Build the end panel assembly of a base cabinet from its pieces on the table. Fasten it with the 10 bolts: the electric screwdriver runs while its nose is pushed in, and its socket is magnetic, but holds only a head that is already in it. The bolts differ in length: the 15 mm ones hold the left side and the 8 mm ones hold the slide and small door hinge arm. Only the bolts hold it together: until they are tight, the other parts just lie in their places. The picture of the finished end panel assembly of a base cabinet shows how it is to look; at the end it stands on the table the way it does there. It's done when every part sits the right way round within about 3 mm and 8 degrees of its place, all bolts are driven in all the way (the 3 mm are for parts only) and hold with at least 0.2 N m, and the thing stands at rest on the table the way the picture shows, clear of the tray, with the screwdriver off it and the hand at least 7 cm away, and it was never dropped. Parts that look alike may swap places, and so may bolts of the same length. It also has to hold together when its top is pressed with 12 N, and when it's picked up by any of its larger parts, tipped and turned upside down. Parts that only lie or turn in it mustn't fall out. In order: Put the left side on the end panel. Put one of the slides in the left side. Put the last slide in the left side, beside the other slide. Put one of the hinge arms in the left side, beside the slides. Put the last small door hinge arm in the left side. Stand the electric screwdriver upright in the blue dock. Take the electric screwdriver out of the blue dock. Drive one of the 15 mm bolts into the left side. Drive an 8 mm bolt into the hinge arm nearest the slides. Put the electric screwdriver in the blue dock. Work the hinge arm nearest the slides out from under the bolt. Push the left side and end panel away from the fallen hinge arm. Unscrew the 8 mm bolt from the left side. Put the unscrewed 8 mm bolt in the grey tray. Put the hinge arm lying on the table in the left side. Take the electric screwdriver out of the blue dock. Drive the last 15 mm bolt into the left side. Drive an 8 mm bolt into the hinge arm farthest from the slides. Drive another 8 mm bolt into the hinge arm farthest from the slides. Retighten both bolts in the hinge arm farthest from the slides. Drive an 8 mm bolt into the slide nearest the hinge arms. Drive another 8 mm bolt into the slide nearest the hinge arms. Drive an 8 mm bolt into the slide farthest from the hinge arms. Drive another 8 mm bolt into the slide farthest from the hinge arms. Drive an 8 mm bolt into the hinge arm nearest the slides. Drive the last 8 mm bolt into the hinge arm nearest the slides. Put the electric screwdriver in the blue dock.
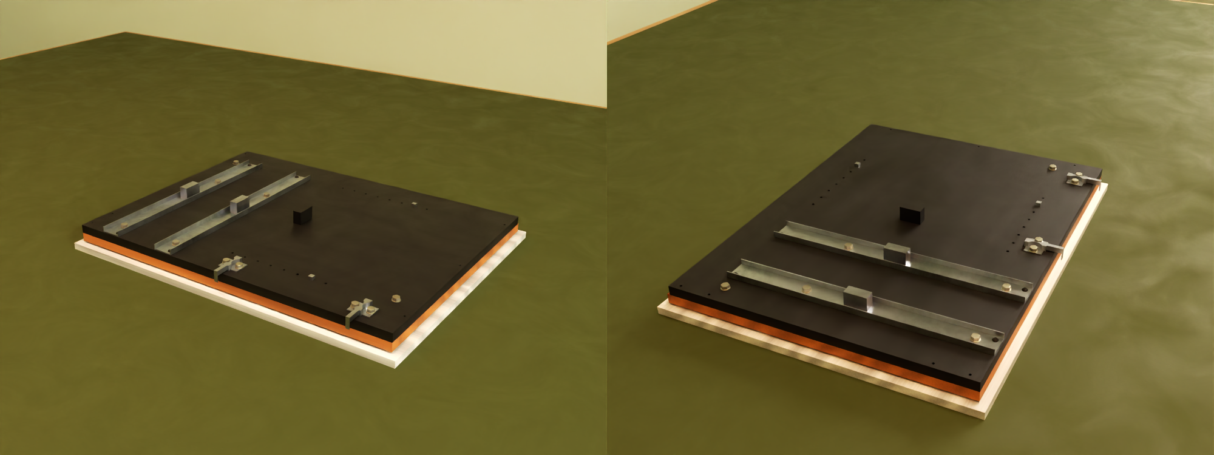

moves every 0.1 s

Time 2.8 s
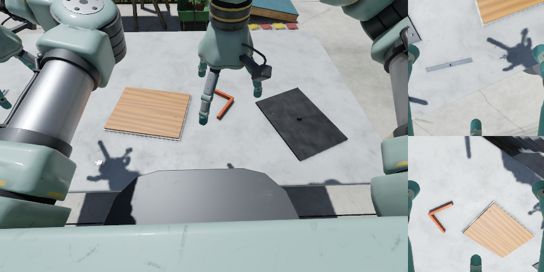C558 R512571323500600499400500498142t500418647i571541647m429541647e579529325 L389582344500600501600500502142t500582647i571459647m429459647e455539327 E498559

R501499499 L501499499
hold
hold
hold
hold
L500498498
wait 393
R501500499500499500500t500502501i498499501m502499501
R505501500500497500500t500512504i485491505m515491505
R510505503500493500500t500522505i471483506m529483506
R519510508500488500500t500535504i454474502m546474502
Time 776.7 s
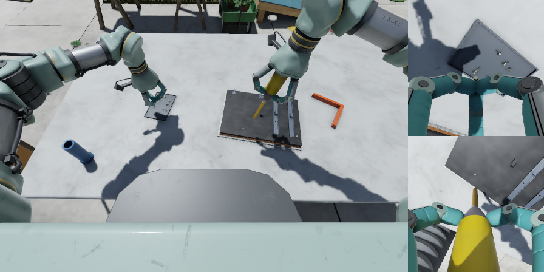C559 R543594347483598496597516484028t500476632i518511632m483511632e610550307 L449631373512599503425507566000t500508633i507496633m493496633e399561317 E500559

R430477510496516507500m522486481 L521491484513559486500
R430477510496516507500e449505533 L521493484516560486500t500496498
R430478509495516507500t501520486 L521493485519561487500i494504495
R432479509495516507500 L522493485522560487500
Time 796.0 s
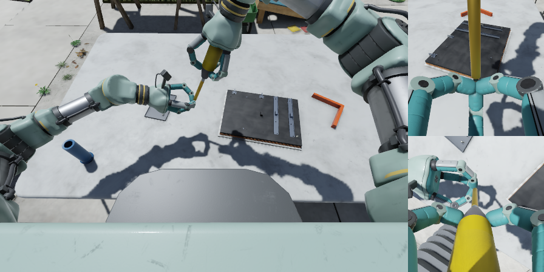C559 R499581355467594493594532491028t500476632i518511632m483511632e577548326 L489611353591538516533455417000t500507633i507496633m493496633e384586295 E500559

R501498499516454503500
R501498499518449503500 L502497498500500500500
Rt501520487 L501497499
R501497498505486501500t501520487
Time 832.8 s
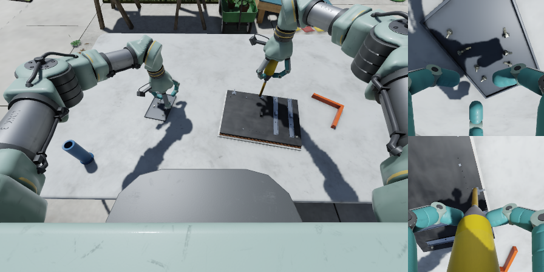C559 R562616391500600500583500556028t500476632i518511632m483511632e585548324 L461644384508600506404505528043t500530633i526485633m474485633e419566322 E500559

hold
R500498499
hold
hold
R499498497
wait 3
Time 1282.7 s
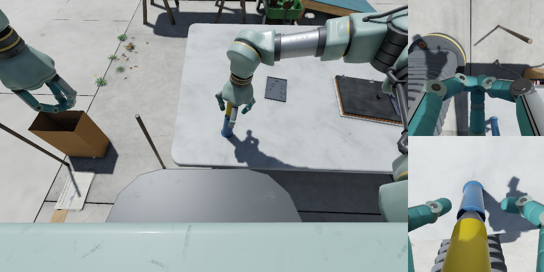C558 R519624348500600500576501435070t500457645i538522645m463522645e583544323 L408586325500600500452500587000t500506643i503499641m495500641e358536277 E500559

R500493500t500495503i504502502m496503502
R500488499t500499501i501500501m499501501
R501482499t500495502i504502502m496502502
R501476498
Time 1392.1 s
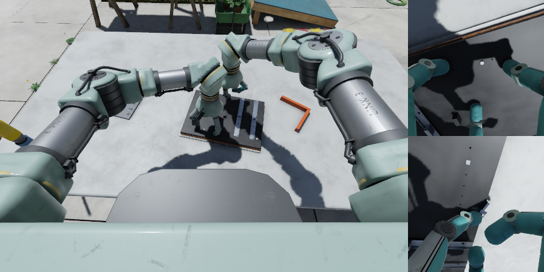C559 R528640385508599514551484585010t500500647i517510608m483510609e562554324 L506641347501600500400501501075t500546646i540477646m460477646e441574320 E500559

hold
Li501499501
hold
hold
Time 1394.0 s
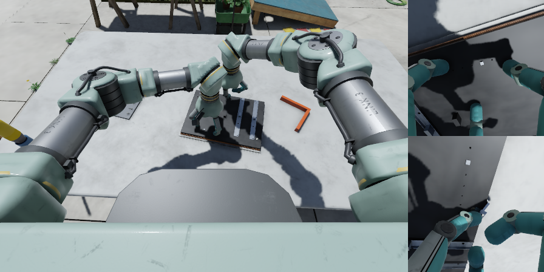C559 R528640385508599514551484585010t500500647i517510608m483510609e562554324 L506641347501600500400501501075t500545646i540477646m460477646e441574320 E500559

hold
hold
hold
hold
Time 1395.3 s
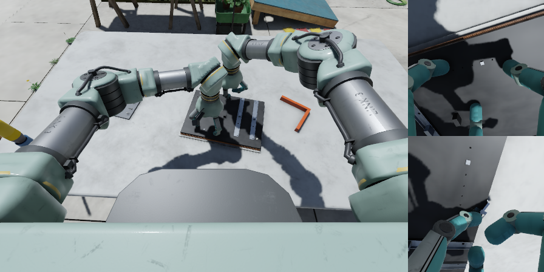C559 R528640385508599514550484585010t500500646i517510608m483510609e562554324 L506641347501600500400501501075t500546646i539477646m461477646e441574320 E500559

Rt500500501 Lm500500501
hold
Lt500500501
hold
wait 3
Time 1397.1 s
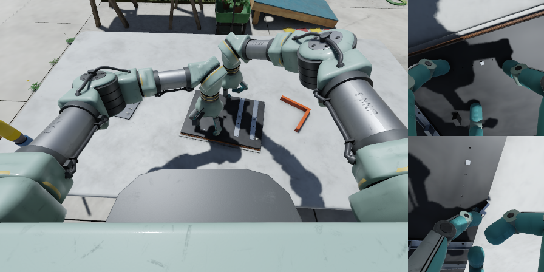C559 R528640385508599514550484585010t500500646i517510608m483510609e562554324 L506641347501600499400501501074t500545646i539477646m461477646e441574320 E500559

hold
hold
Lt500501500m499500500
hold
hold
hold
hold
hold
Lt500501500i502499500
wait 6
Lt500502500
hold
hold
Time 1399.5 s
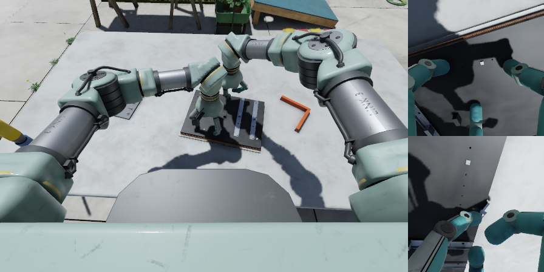C559 R528640385508599514551484585010t500500647i517510608m483510609e562554324 L506641347501600500400501501076t500546647i540477646m460477647e441574320 E500559

hold
Rt500501500
Rt500501500 Lt500499499
hold
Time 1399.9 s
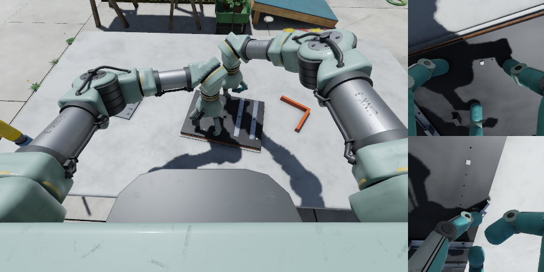C559 R528640385508599514551484585010t500501647i517510608m483510609e562554324 L506640347501600500400501501076t500546647i540477647m460477647e441573320 E500559

Rt500499500 Lm499500500
hold
hold
hold
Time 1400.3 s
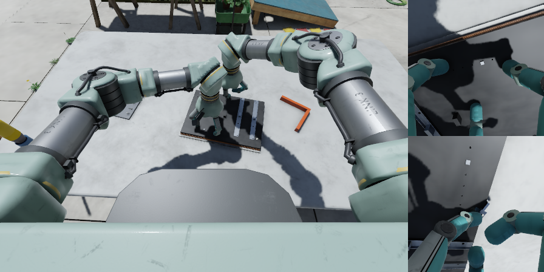C559 R528640385508599514551484585010t500500646i517510608m483510609e562554324 L506641347501600500400501501075t500545646i540477646m460477647e441574320 E500559

Li500500501
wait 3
Rt500499501
Lm500499500
hold
Li499500500
hold
Lm501500500
hold
Rt500498500
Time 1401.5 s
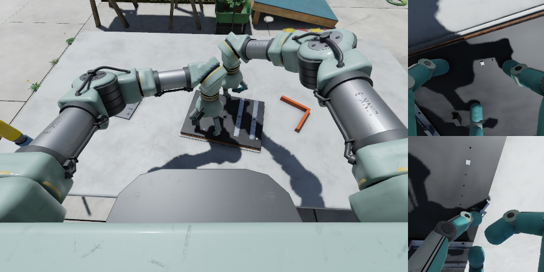C559 R528640385508599514551484585010t500500647i517510608m483510609e562554324 L506641347501600499400501501075t500545646i540477647m460477647e441574320 E500559

hold
hold
hold
Li499501500
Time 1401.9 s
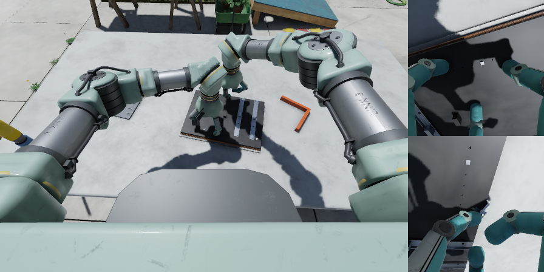C559 R528640385508599514551484585010t500499646i517510608m483510609e562554324 L506641347501600499400501501075t500545646i540477647m460477647e441574320 E500559

hold
Rt500500501
Li498501500m502500500
hold
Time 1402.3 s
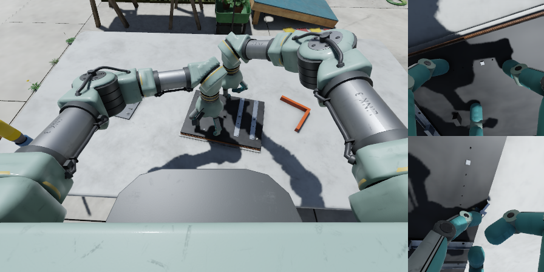C559 R528640385508599514551484585010t500500646i517510608m483510609e562554324 L506641347501600499400501501075t500545646i540477647m460477647e441574320 E500559

hold
hold
hold
hold
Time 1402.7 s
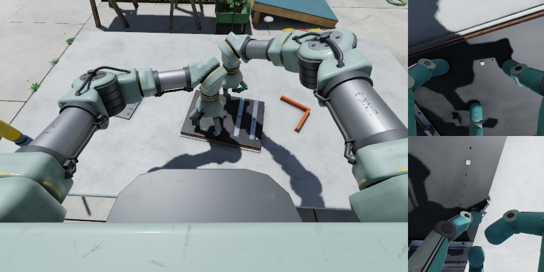C559 R528640385508599514551484585010t500500647i517510608m483510609e562554324 L506641347501600499400501501075t500545646i540477647m460477647e441574320 E500559

hold
hold
hold
Li497501500m502500500
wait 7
Lm503500500
hold
hold
Li497502500
hold
hold
Lm501500500
hold
hold
hold
Rt500499500 Li498501500
hold
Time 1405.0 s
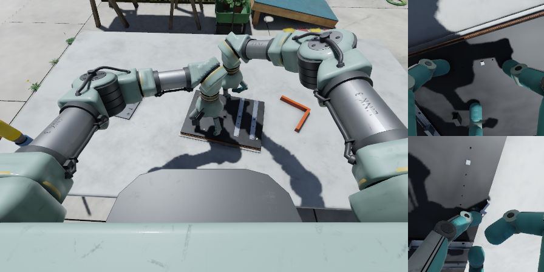C559 R528640385508599514550484585010t500500647i517510608m483510609e562554324 L506641347501600499400501501074t500545646i539478646m461477646e441574320 E500559

Lm500500501
Lt500500501
hold
hold
Li500499500
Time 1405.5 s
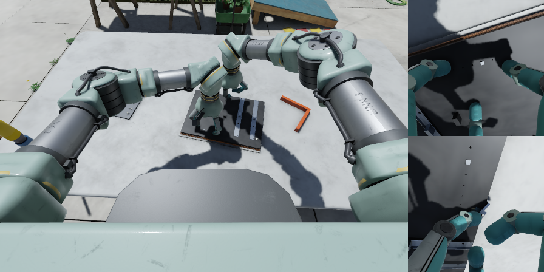C559 R528640385508599514551484585010t500500646i517510608m483510609e562554324 L506640347501600500400501501073t500545647i538478646m461477647e441574320 E500559

Lt500501500i501499500
Li502499500m499500500
hold
Li502499500
hold
Rt500500501
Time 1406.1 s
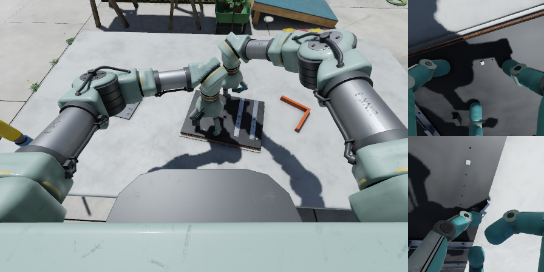C559 R528640385508599514551484585010t500500646i517510608m483510609e562554324 L506641347501600500400501501074t500545647i539478646m461477647e441574320 E500559

Lm498500500
R500498498 Lt500501500i502499501
R500498496
R499498495
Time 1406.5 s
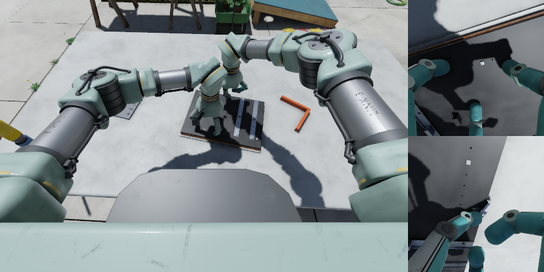C559 R528640385508599514551484585010t500500647i517510608m483510609e562554324 L506641347501600500400501501074t500545647i539477647m461477647e441574320 E500559

R499497493
R499496492t500499500 Lt500501500
hold
hold
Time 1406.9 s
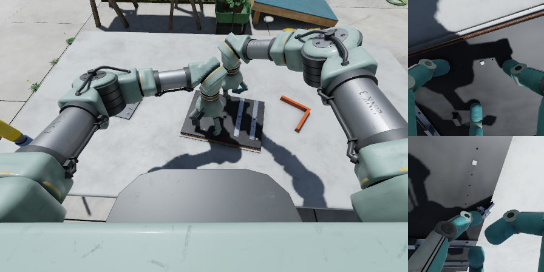C559 R528640383508599514550484585010t500500647i517510608m483510609e564553324 L506640347501600499400501501075t500546647i539477647m461477647e441574320 E500559

Lt500501500
Li502499500
hold
Lm498500500
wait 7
Li503499501
L499499498
L499498498
L499497498m499499501
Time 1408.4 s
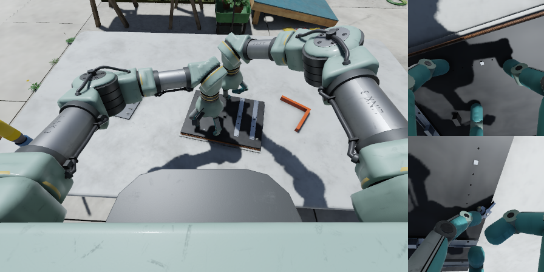C559 R528639383508599514551484585010t500500647i517510608m483510609e564553324 L506640347501600499400501501076t500546647i540477647m459477647e441574320 E500559

L499496498m501499500
Li502499500m501500500
Li499500500
Li498501499
hold
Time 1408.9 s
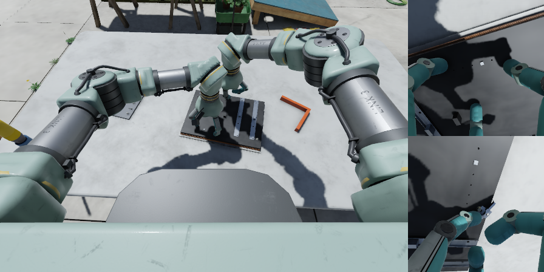C559 R528639383508599514550484585010t500500647i517510608m483510609e564553324 L506640346501600499400501501077t500546647i541477647m460477647e441573320 E500559

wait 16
R499499499
hold
R499500500
hold
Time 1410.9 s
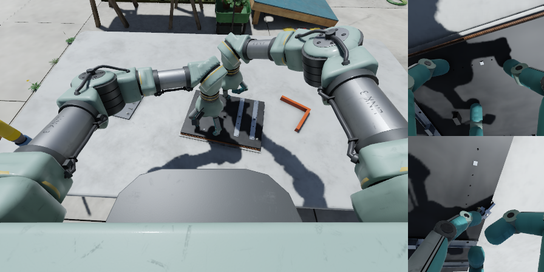C559 R527640383508599514551484585010t500500647i517510608m483510609e563553324 L506640347501600499400501501076t500546647i540477646m460477647e441573320 E500559

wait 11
Rt500501500
hold
hold
R500499499t500500499
R501500500
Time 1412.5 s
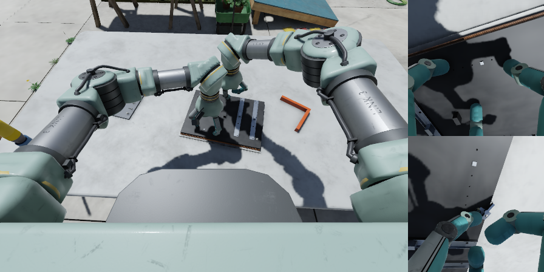C559 R527640383508599514551484585010t500500647i517510608m483510609e563553324 L506640347501600499400501501076t500546647i540477646m460477647e441573320 E500559

hold
R501501500
R501501500
Rt500500501
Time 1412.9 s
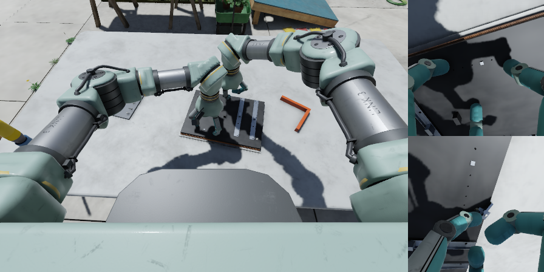C559 R528640384508599514551484585010t500500646i517510608m483510609e563554324 L506640347501600499400501501076t500546647i540477646m460477647e441573320 E500559

R501500500
R501500499
L500499500
hold
Rt500499501
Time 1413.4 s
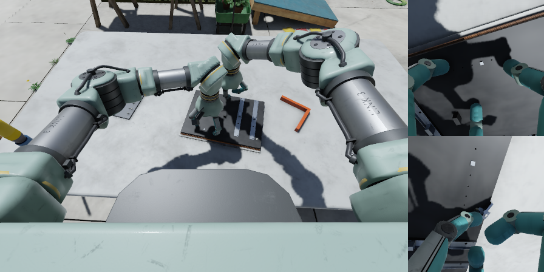C559 R528640384508599514550484585010t500501646i517510608m483510609e563554324 L506640347501600499400501501076t500546647i540477646m460477647e441573320 E500559

hold
hold
hold
R501500499
Rt500498501
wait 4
Rt500499500
hold
hold
hold
R501501499
R501501500
hold
R502502500
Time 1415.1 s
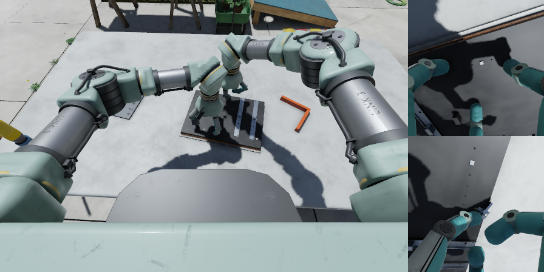C559 R528640384508599514550484585010t500500646i517510608m483510609e563554324 L506640347501600499400501501076t500546647i540477646m460477647e441573320 E500559

hold
R502502500
hold
hold
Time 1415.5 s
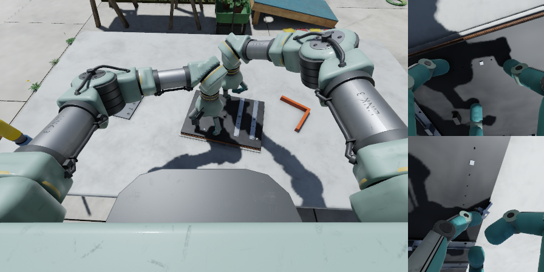C559 R528640384508599514550484585010t500500646i517510608m483510609e563554324 L506640347501600500400501501076t500546647i540477646m460477647e441573320 E500559

R502502500t500500501
hold
hold
R502503501
hold
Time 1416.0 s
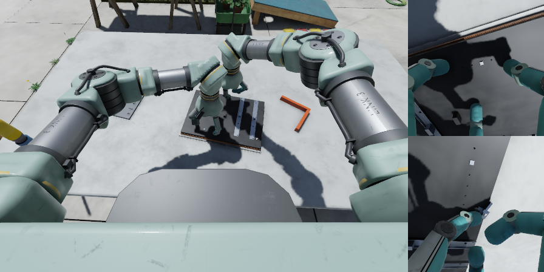C559 R528640385508599514551484585010t500500647i517510608m483510609e563554324 L506640347501600500400501501076t500546647i540477646m460477647e441573320 E500559

R502503500
hold
hold
hold
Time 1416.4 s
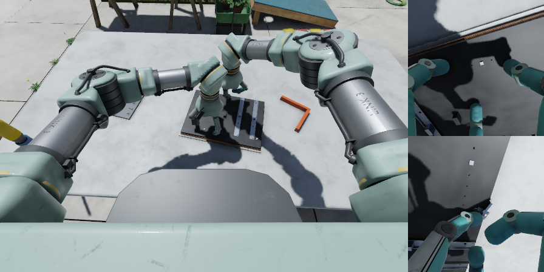C559 R528640385508599514551484585011t500501646i517510608m483510609e562554324 L506640347501600499400501501076t500546647i540477646m460477647e441573320 E500559

hold
R502502500t500498501
hold
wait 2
Re495501500
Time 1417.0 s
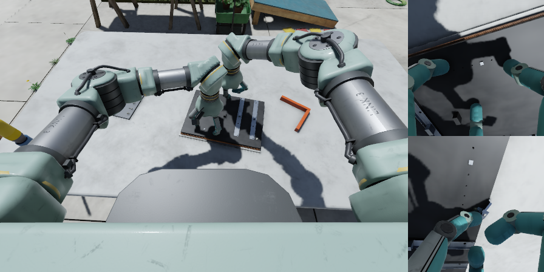C559 R528640385508599514551484585010t500500647i517510608m483510609e562554324 L506640347501600500400501501076t500546647i540477646m460477647e441573320 E500559

hold
hold
hold
hold
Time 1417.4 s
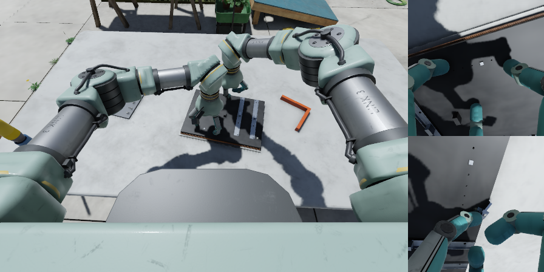C559 R528640385508599514551484585010t500500646i517510608m483510609e562553325 L506639347501600499400501501076t500546647i540477646m460477647e441573320 E500559

hold
hold
hold
Rt500498502
hold
hold
hold
Rt500498501
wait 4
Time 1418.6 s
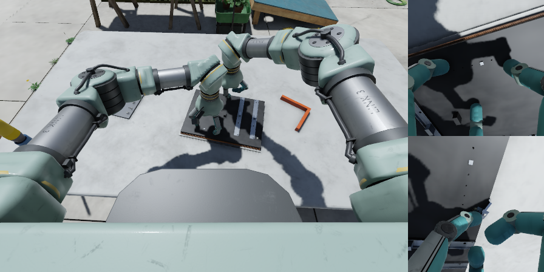C559 R528639385508599514551484585010t500500647i517510608m483510609e562552325 L506639347501600499400501501076t500546647i540477646m460477647e441573320 E500559

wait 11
Rt500498500
hold
hold
hold
hold
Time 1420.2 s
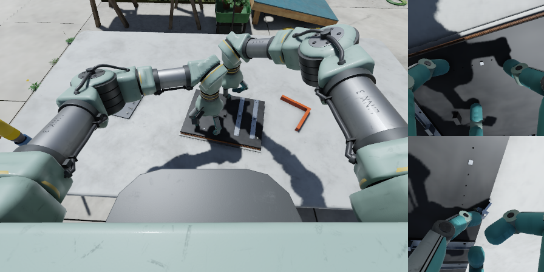C559 R528640385508599514550484585010t500499646i517510608m483510609e562553324 L506639347501600499400501501076t500546647i540477646m460477647e441573320 E500559

hold
Rt500499502
hold
hold
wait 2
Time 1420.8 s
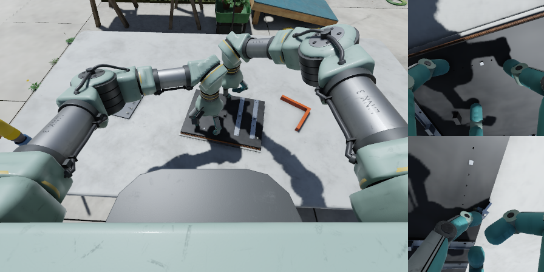C559 R528639385508599514550484585010t500500647i517510608m483510609e562552325 L506639347501600500400501501076t500546647i540477646m460477647e441573320 E500559

hold
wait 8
Rt500498501 L500501499
L500504499
L500507499
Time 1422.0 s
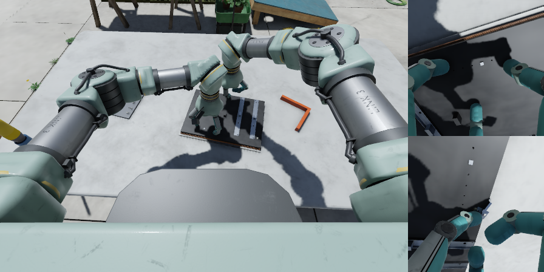C559 R528639385508599514550484585010t500500647i517510608m483510609e562552325 L506639347501600500400501501076t500546647i540477646m460477647e441573320 E500559

L500508499
L500510499t500499500
L499511499t500499500
L499510499i500499501
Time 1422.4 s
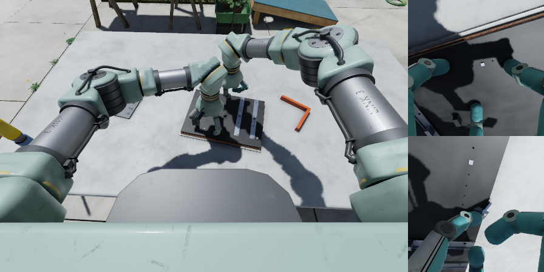C559 R528640385508599514550484585010t500500647i517510608m483510609e562553325 L506640347501600500400501501076t500547646i540478646m460478646e441573320 E500559

hold
L499509499
Rt500499500 Lm501499501
Lt500499501
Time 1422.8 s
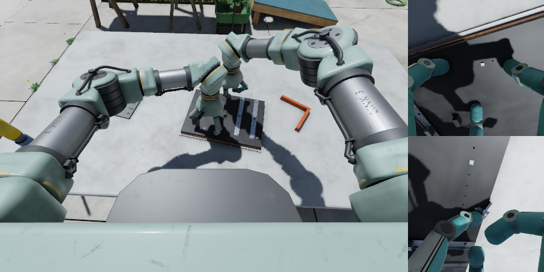C559 R528640385508599514551484585010t500500646i517510608m483510609e562553325 L506640348501600500400501501076t500547646i540478646m460477646e442573321 E500559

hold
Rt500499501
L499509498i499499501
hold
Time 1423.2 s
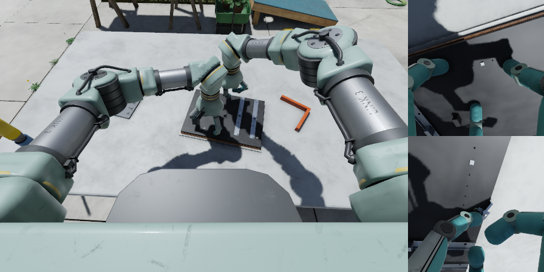C559 R528640385508599514550484585011t500501646i517510608m483510609e562553325 L506640348501600500400501501076t500546647i540477646m460477647e442573321 E500559

hold
hold
L498508497
hold
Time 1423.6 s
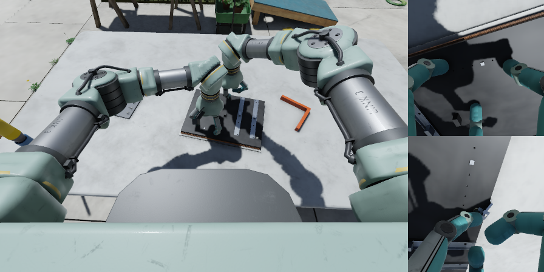C559 R528640385508599514550484585010t500501646i517510608m483510609e562553325 L506640348501600500400501501076t500546647i540477646m460477647e442573321 E500559

Lm501500500
Rt500498502 L499509498
hold
Lm501501500
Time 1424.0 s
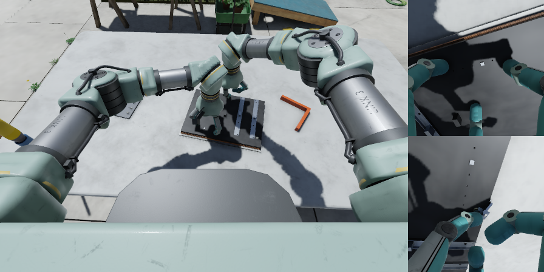C559 R528640385508599514550484585011t500501647i517510608m483510609e562553325 L506640348501600500400501501076t500546647i540477646m460477647e442573321 E500559

Li499500501
Rt500497501
Li499501501
hold
